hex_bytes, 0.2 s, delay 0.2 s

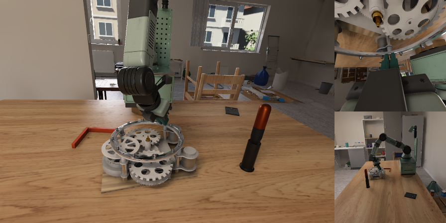R 3 275 550, 33 76 56, -86 0 51, 6. Camera 1158, 2 40 92, 100 -6 0

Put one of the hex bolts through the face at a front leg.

80A80E819800800800FFF
